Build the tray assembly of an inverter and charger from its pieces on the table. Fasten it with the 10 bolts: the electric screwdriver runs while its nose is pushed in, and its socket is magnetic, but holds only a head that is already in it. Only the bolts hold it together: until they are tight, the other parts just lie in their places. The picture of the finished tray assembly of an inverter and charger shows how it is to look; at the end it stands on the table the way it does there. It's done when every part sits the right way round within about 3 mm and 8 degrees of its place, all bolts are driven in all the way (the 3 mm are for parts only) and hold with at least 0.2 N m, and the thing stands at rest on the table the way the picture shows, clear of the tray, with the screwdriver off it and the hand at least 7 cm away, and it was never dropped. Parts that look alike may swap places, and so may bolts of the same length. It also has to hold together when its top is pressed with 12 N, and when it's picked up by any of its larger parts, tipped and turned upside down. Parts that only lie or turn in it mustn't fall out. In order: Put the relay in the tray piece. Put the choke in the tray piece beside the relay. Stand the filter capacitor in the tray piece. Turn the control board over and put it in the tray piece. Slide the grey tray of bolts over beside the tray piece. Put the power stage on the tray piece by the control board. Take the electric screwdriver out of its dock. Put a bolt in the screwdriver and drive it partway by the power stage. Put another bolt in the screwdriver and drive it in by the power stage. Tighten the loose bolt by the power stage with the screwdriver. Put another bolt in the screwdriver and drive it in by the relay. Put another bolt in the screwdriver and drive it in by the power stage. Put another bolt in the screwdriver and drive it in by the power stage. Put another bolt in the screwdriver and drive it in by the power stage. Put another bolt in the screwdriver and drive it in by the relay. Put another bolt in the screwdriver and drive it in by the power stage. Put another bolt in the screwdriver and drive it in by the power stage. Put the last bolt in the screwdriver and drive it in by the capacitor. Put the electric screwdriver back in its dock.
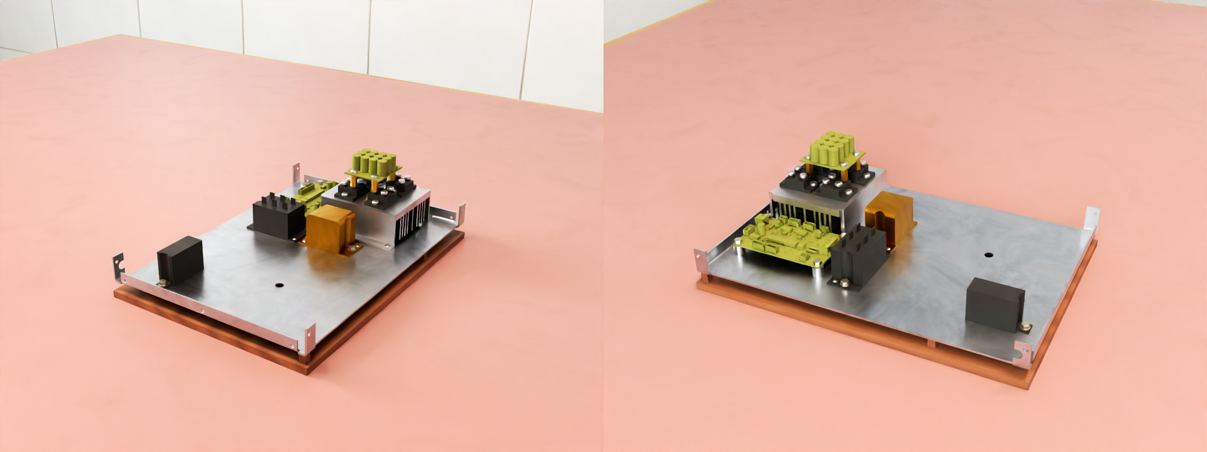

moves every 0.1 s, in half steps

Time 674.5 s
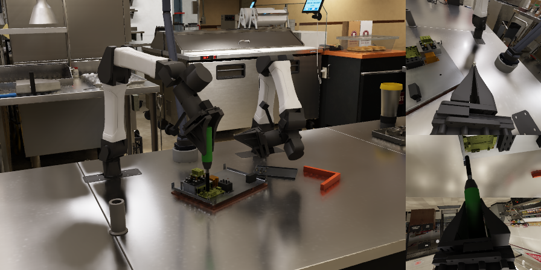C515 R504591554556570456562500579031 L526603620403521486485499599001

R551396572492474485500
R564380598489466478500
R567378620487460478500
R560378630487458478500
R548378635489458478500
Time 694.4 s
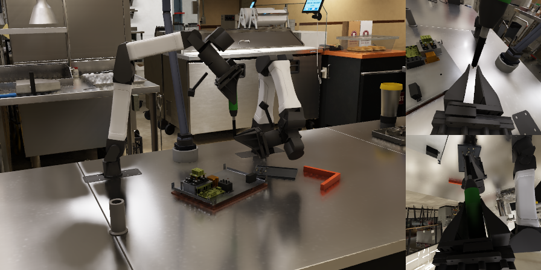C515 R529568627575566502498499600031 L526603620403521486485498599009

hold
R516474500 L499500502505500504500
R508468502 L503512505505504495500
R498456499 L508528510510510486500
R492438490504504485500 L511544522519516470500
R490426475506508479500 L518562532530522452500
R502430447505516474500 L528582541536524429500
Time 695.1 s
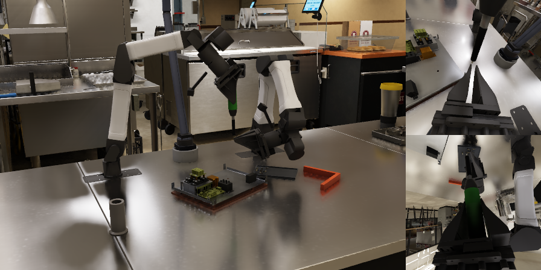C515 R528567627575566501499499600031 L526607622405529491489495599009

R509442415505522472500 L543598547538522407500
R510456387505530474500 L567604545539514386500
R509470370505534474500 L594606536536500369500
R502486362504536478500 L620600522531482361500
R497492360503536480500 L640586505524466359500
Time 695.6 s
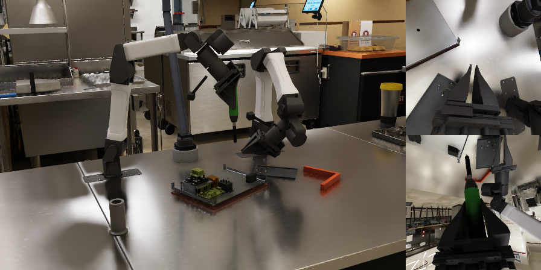C515 R527569606574566488517499599031 L534621630434575508490481598009

R488494362501536480500 L646560488509454370500
R483490365500536477500 L639542478498452385500
R479492370498536477500 L615532475491456411500
R477492378496532476500 L584534481493464434500
R483486394492526475500 L551544495501476459500
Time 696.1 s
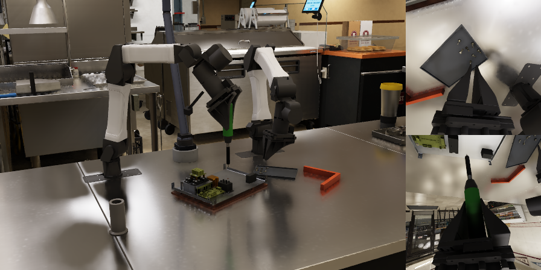C515 R520580580566569472540499592031 L553627627487599499462496592009

R491482412490518477500 L530548504507484475500
R501480436 L517538505506490485500
R510484455489504478500 L512530503
R517498469492500483500
R520508479493498488500
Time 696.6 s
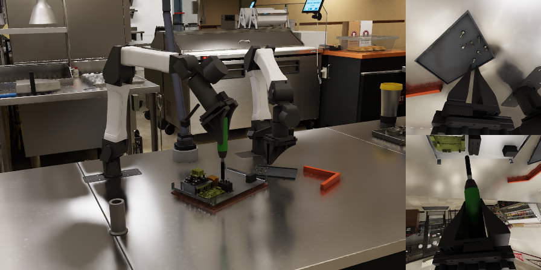C515 R516588568563570465550499587031 L556632628496600501456497590009

R523508483494498490500
R523506483
R523502483 L504512501503498497500
hold
hold
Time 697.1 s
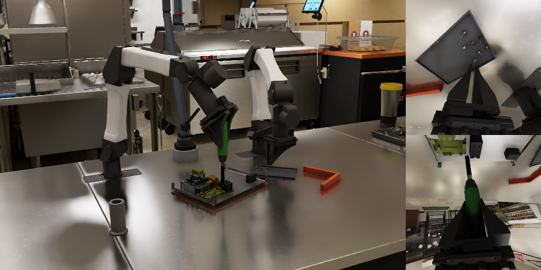C515 R516591568562570465550499587031 L556632628496600501456498590009

hold
hold
R521492485496496491500
hold
hold
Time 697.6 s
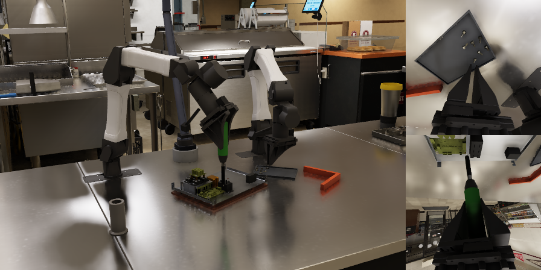C515 R516591568563570465550499587031 L556632628496600501456497590009

hold
hold
hold
hold
hold
hold
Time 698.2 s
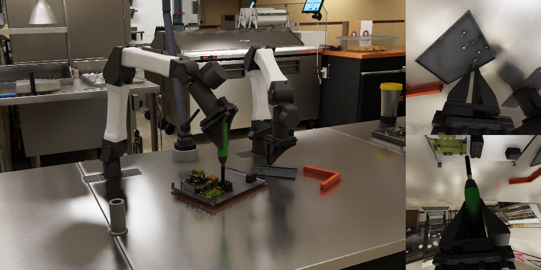C515 R516591567563570465550499587031 L556632628496600501456497590009

hold
hold
hold
hold
hold
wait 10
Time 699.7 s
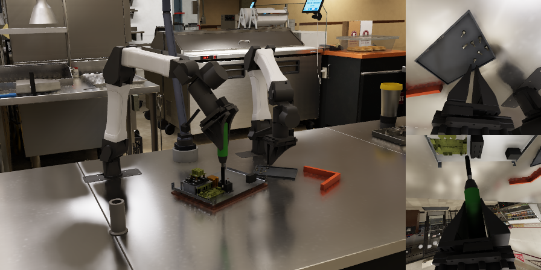C515 R516591567563570465550499587031 L556632628496600501456497590009

hold
hold
hold
hold
hold
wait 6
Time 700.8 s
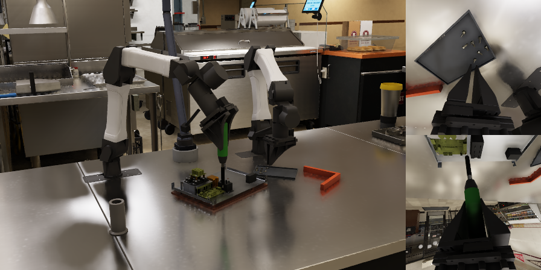C515 R516591567563570465550499587031 L556632628496600501456497590009

hold
hold
hold
hold
hold
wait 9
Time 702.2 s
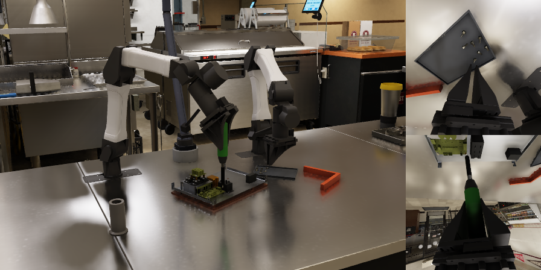C515 R516591567562570465550499587031 L556632628496600501456497590009

hold
hold
hold
hold
hold
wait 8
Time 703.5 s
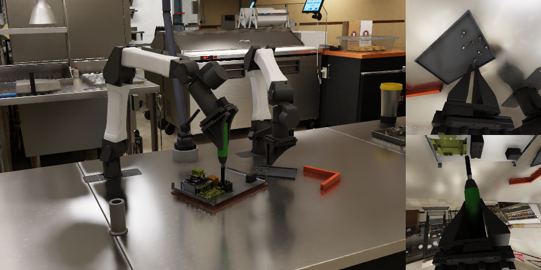C515 R516591567562570465550499587031 L556632628496600501456497590009

hold
L504510501
hold
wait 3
L504510501503498497503
R522488489 L504514499501498496503
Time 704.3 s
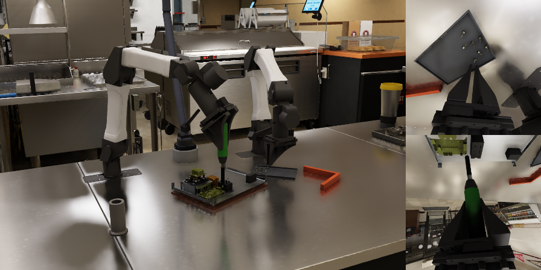C515 R516591567562570465550499587031 L556632628496600501456497590010

R522490487 L503520497499498496497
R525490486 L503524497
R525492484 L500528500501498496500
L499526502503498497500
R526490482 L499524502
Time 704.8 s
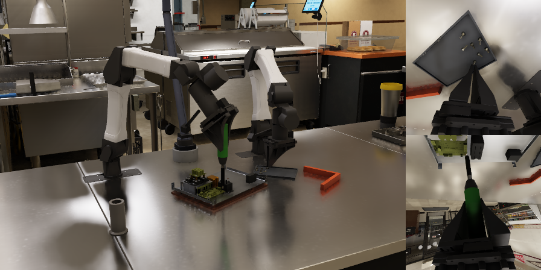C515 R516592567562570465550499587031 L556634628496600501456498590004

L501522502
L504520501
L506520502
L506520502
hold
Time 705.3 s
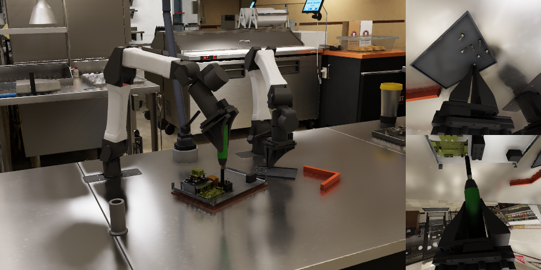C515 R516593567562571466550499587031 L556636628496600501456498590004

L505518504503498497500
hold
L505520505
hold
hold
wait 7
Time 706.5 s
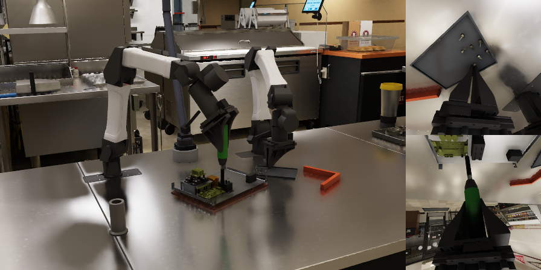C515 R516593567562571466550499587031 L556636628496600501456498590005

hold
hold
hold
hold
hold
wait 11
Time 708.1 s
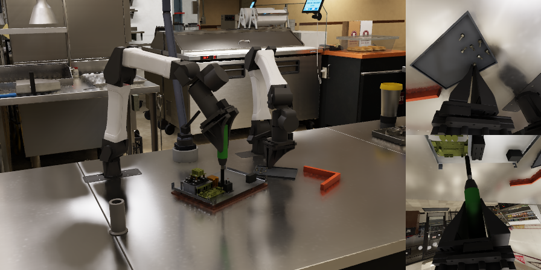C515 R516593567562571466550499587031 L556636628496600501456498590005

hold
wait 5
L505518505503498497495
R527484485
hold
R529486483
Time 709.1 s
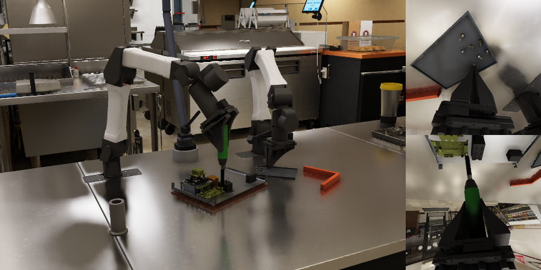C515 R516593567562571466550499587031 L556636628496600501456498590001

R532486482
R532486482
R530486481
R530482481
R528482481
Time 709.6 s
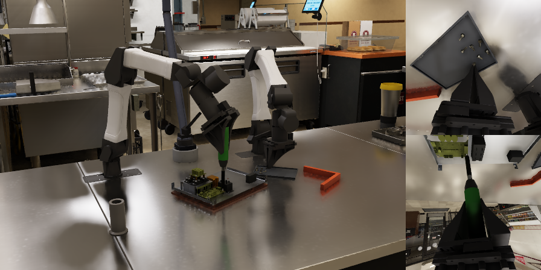C515 R517594566561571466549499587031 L556636628496600501456498590001

R530482481
R531482484
R531484486
R531484486
R533480486
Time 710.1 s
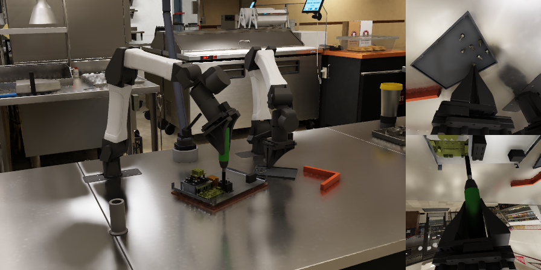C515 R517595566561571466550499587031 L556636628496600501456498590001

R533480486
hold
hold
hold
R530476488
R521476491495498488500
R512476495494500490500
R509476496
hold
R510478494
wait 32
R512480495496500491500 L505514504
R520484495 L506498500501498496500
R526486497498498491500 L505484497499498496500
R528484495 L505478497
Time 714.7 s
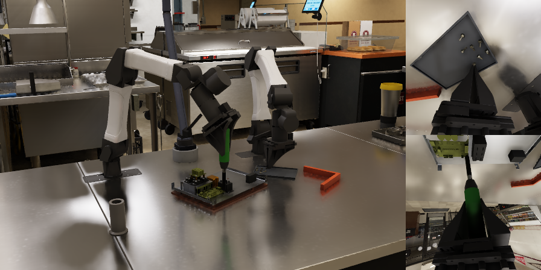C515 R518595566561571466549499587031 L556636628496600501456498590001

R529482493496498491500 L505474497
L505468497
L501464496499500498500
R528480495 L490460497497504503500
L476460498496510514500
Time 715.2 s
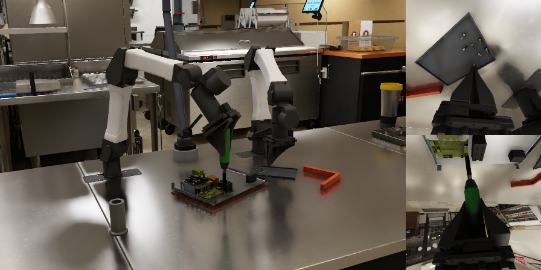C515 R518595566561571466549499587031 L555632628496600501456497590001

L460464502499516527500
L440466507501524542500
L418462511500532560500
L399458514500538575500
L390448516498538591500
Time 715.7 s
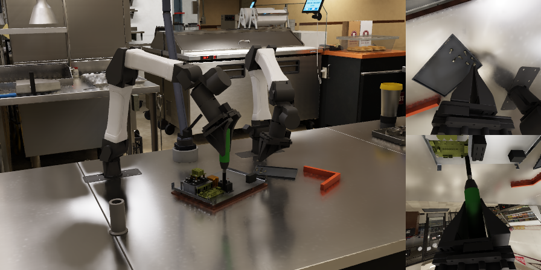C515 R518595566561571466549499587031 L546628629473596505470487594001

L387434511492536599500
L395418498483530607500
L407404485474520611500
L425394469466508611500
L446388456460496607500
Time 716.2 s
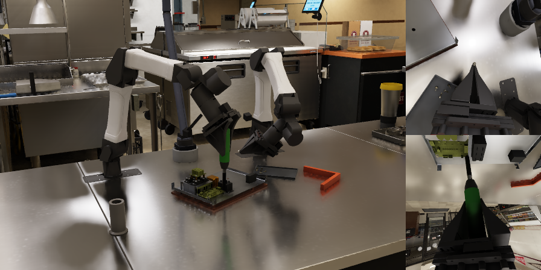C515 R518595566561571466549499587031 L530619630426567508494481598001

L466392443458484601500
L485400434461476589500
L497416433467470574500
L504430441472472557500
L501436457475478539500
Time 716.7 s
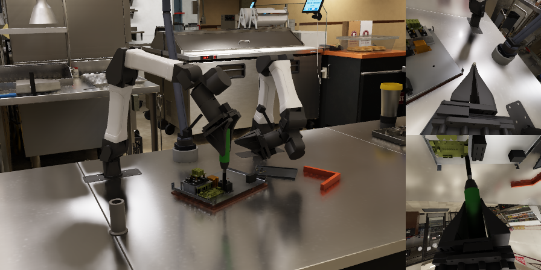C515 R518595566561571466549499587031 L526607622405529492489493599001

L498444470479486525500
L496456478486490515500
L496466484493494511500
hold
L498478491
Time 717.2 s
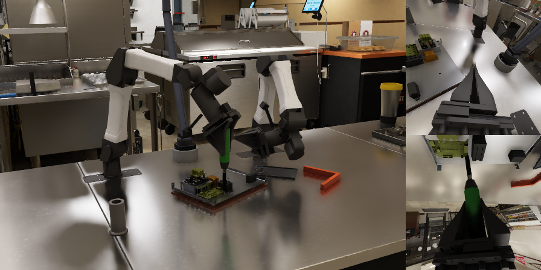C515 R518595566561571466549499587031 L526603620403521486485496599001

L500488494
L501494496498498501500
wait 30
R524476494
R519466493495500488500
R508464494
R496484499497500495500
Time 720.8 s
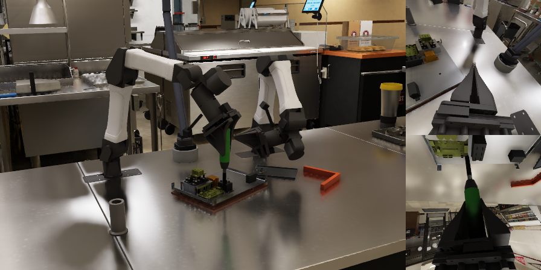C515 R518595566561571466549499587031 L526603620403521486485496599001

R484512506503500505500
R475548514508500517500
R468578520514500526500
R461592522516500533500
R457600521517500536500
R455600521
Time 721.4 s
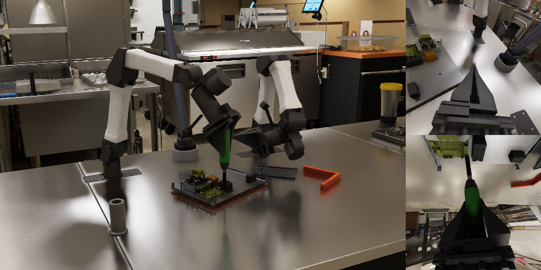C515 R518597567561572467549498587031 L526603620403521486485496599001

R455596521517500536500
hold
hold
hold
hold
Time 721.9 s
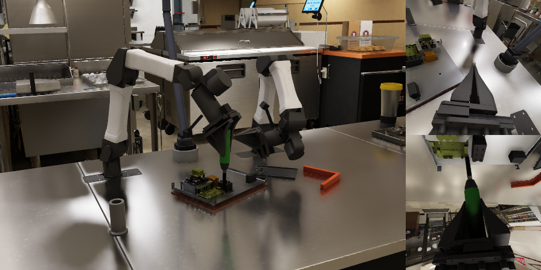C515 R518597566561572467549498587031 L526603620403521486485496599001

hold
R460576518514500531500
R477532510506500516500
R491490502499500502500
R502460499494500492500
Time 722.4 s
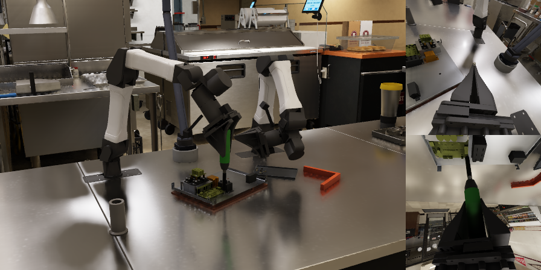C515 R518596566561572466549499587031 L526603620403521486485496599001

R510442494492500485500
R512444495492500483500
hold
hold
R511448497
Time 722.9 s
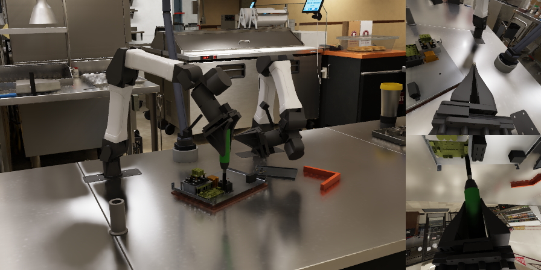C515 R518595566561571466549499587031 L526603620403521486485496599001

hold
hold
hold
hold
hold
